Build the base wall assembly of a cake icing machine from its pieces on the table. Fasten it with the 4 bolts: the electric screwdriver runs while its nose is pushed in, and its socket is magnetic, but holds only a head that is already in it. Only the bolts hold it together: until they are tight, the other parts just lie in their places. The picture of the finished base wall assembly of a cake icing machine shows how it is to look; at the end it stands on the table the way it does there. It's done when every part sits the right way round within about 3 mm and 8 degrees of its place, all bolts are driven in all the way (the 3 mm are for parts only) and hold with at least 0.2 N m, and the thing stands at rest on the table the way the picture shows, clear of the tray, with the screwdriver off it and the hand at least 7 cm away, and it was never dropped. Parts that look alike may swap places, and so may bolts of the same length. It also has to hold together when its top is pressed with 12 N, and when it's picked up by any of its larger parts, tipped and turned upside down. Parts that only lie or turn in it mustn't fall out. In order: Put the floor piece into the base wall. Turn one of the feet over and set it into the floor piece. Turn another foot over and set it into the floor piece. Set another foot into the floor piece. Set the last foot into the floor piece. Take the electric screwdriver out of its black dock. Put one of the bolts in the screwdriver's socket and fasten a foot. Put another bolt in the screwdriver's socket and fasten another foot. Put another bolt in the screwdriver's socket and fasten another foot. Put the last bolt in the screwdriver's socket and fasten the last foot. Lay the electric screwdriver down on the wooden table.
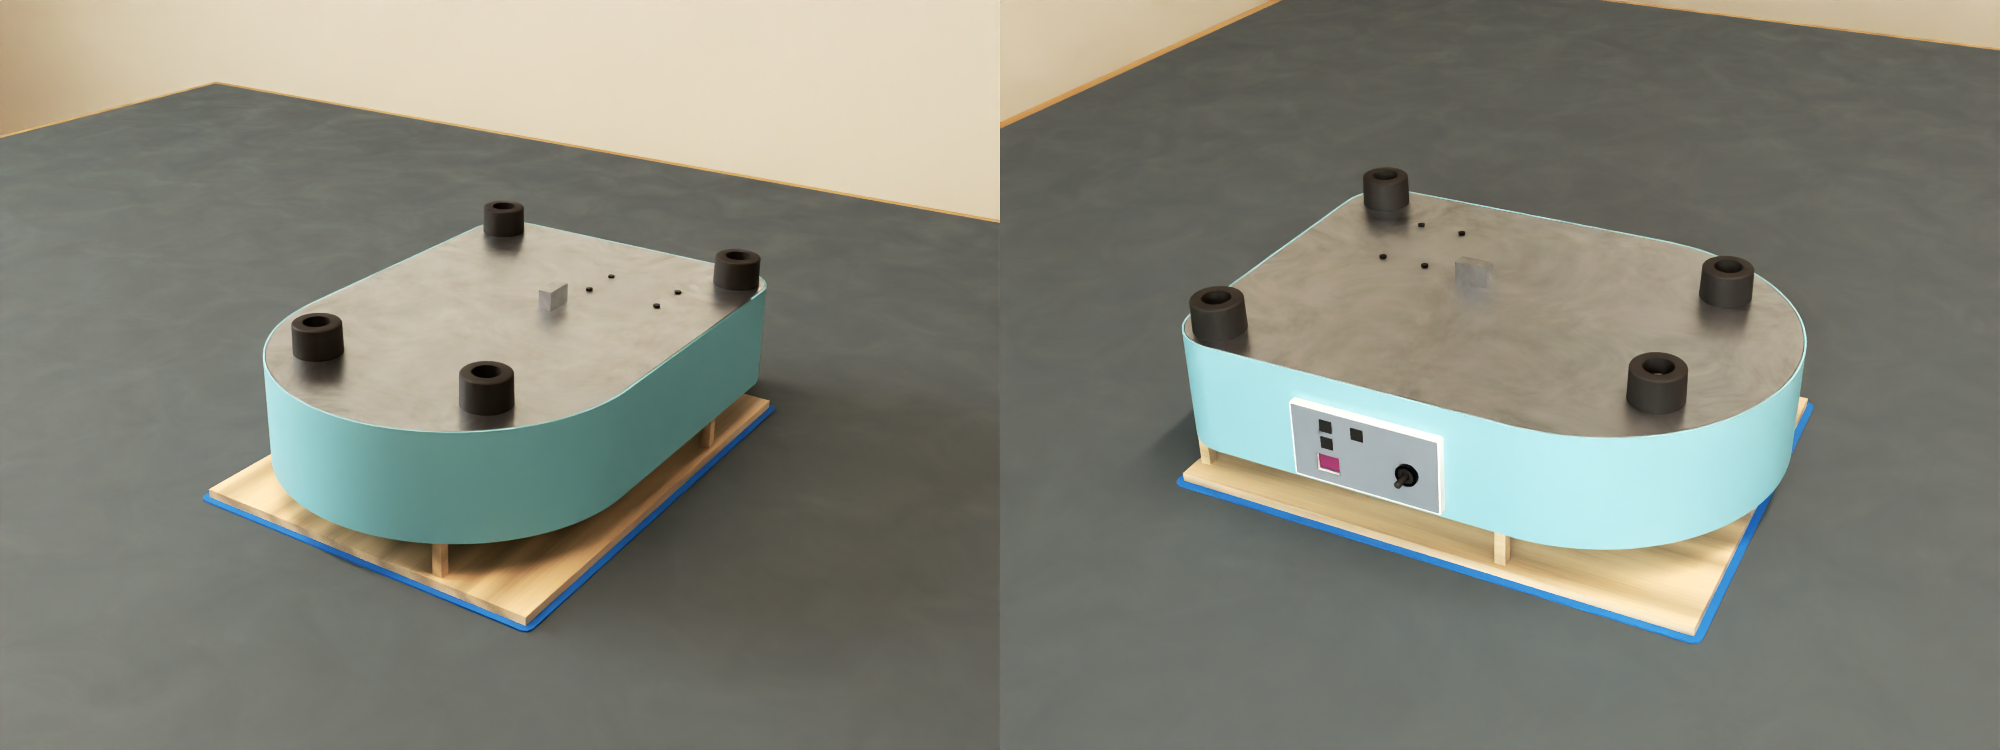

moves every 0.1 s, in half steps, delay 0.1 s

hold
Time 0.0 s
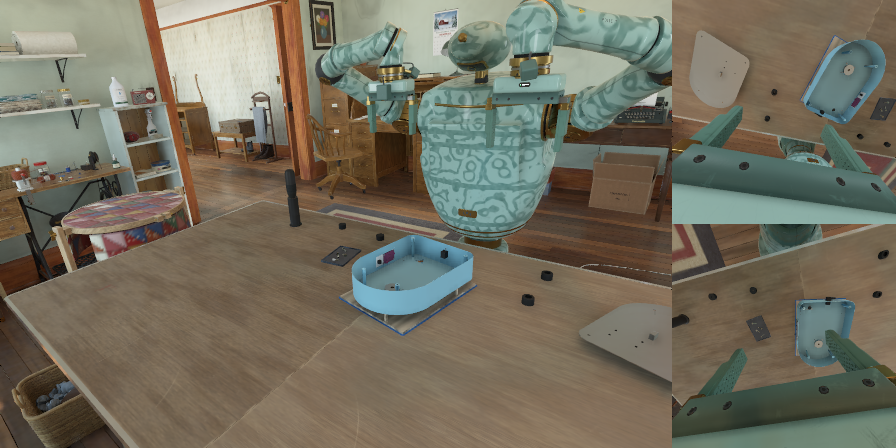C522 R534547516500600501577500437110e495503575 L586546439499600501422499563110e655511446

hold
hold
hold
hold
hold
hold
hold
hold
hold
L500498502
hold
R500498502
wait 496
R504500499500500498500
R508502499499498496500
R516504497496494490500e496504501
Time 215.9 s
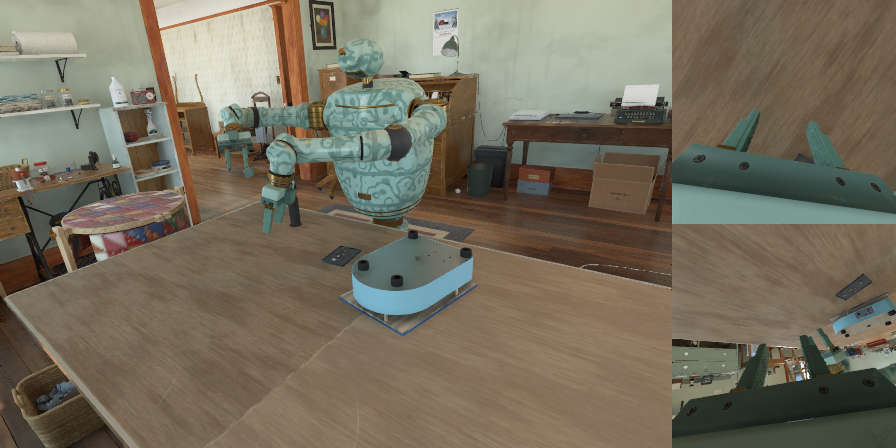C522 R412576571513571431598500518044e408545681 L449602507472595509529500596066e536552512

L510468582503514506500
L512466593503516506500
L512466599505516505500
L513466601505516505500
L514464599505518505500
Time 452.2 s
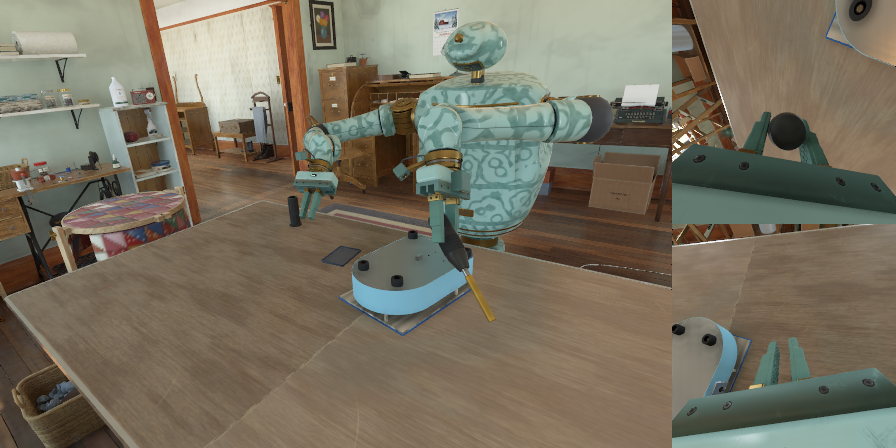C522 R473595495472571435408500539015e480559604 L545581411494587450571539559037e619536448

L548536458480522479500
L548538458478522479500e540518485
L548538458479524481500
L548538458479524481500
L548540460480522479500
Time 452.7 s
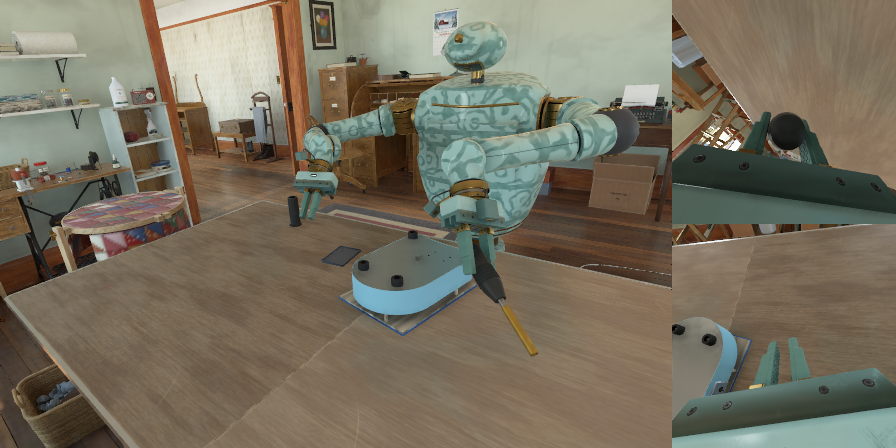C522 R473595495472571435408500539015e480559604 L558593397496575434589532532037e632544443

L548542460480522479500
L548542460478522479500
L548544462478524479500
L549548464479524481500
L549550464479522481500
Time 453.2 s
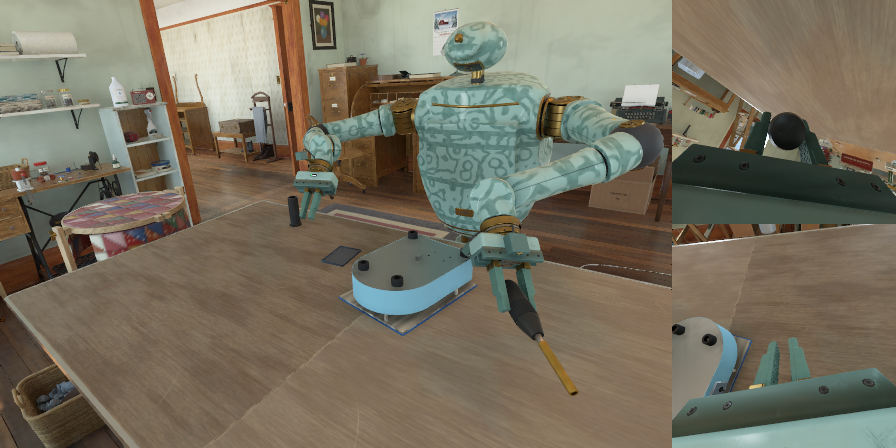C522 R473595495472571435408500539015e480559604 L570605387494563422598518507037e643551441

L549552465478522479500e534520498
L546550470481522481500
L543552477483518485500
L532552483488512490500
L519550491493508493500
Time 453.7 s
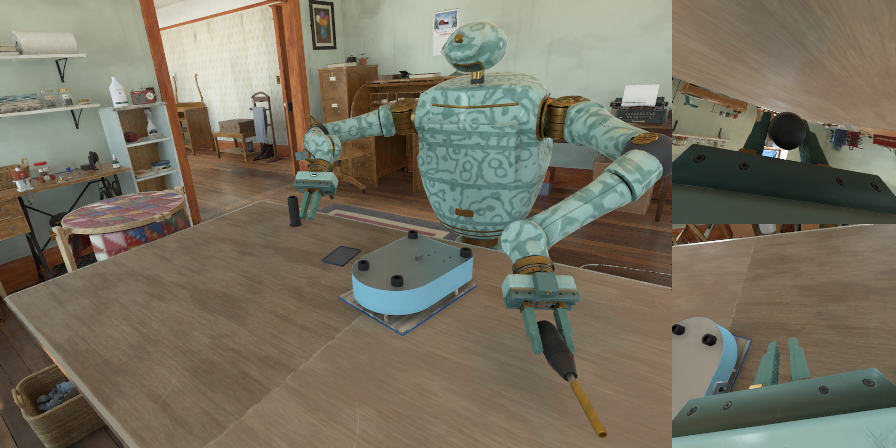C522 R473595495472571435408500539015e480559603 L581620379488551415599502488037e650557441

L508548497495504497500
L502548502
L501544504
L502534502
L502520502
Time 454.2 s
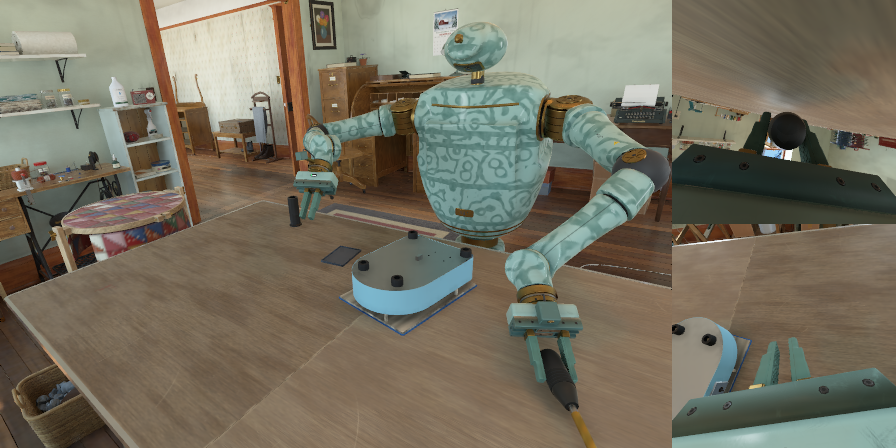C522 R473595495472571435408500539015e480559603 L582633378488550414599500486037e647564443

hold
hold
L500496502
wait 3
L500498500498500500500
hold
L500500500
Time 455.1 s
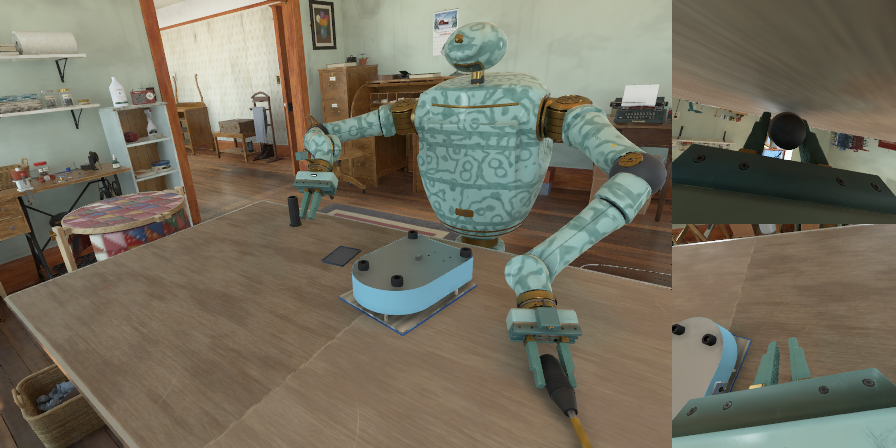C522 R473595495472571435408500539015e480559603 L582634379488550414599500486037e646565443

L500504502498498500500
L500506502
L500504500
L500504500e492498501
hold
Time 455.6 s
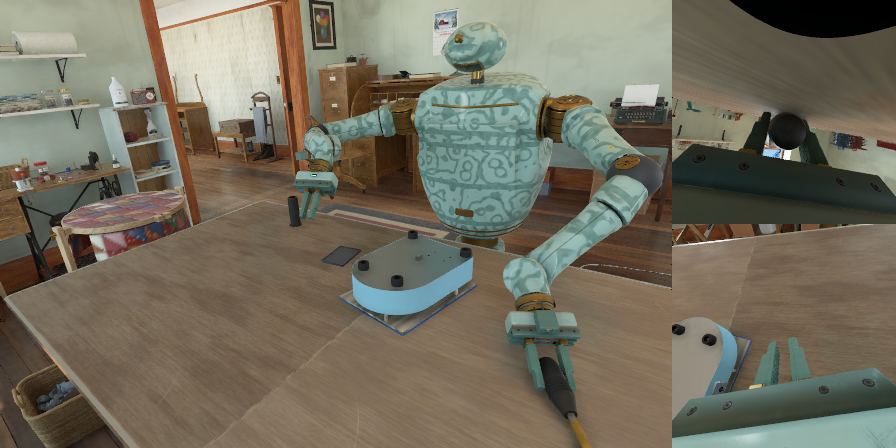C522 R473595495472571435408500539015e480559604 L582635378488549414599500487037e645566443

L500498500
hold
hold
hold
hold
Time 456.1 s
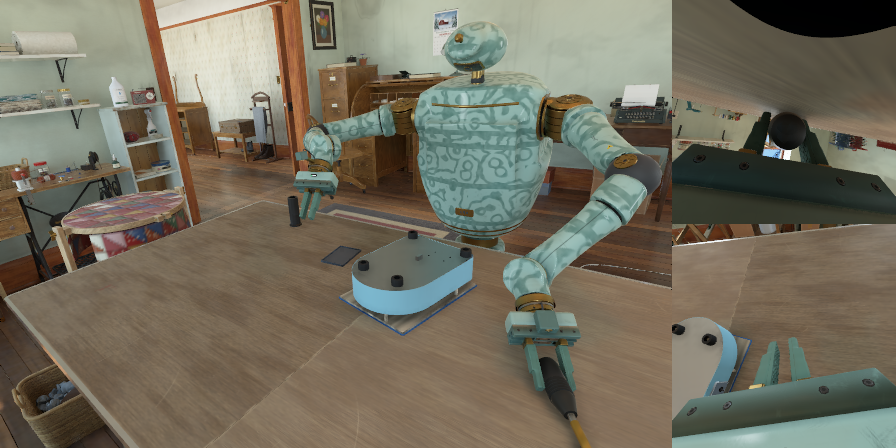C522 R473595495472571435408500539015e480559603 L582635378488549414599500487037e645566443

hold
hold
hold
L500500500500500500515
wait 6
L502498500
hold
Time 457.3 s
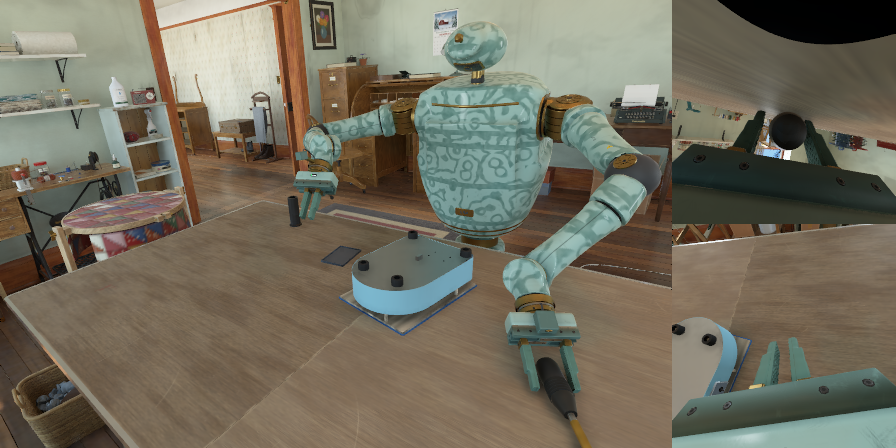C522 R473595495472571435408500539015e480559603 L582635378488549414599500487052e644566443

L500486502
L498470502
L498442500
L500416500
L502402498
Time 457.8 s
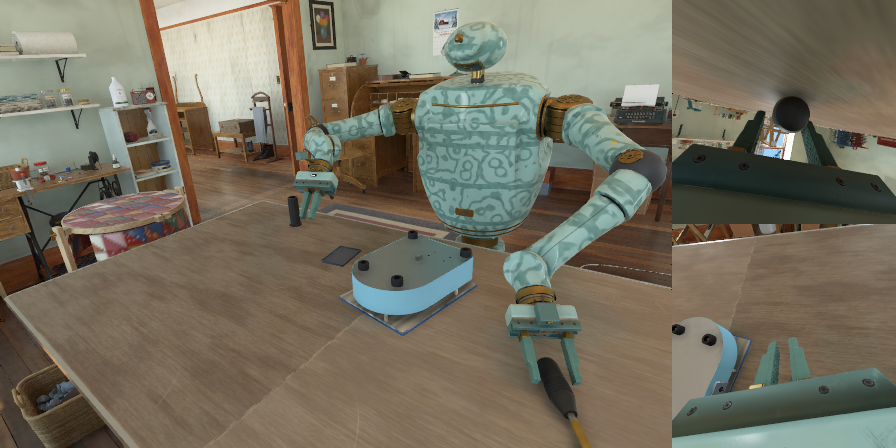C522 R473595495472571435408500539015e480559603 L582627378488549414599500487052e649560442

L502404498
L500426498
L500452498
L502476500
L500490500
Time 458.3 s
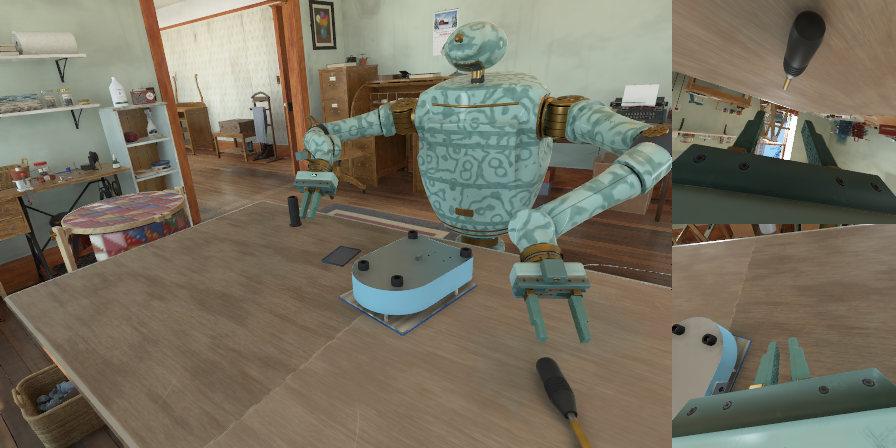C522 R473595495472571435408500539015e480559603 L582608378488549414599500487052e654552441

hold
hold
hold
hold
hold
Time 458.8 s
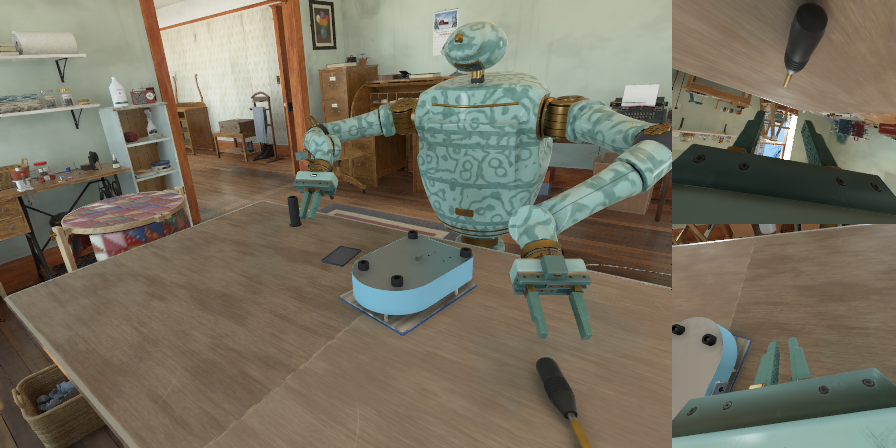C522 R473595495472571435408500539015e480559603 L582608378488549414599500487052e653552441

hold
hold
hold
hold
hold
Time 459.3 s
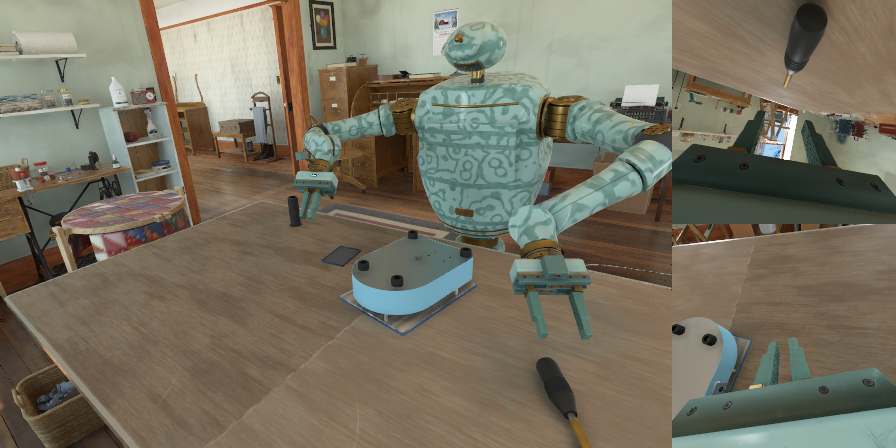C522 R473595495472571435408500539015e480559603 L582608378488549414599500487052e653552441

done
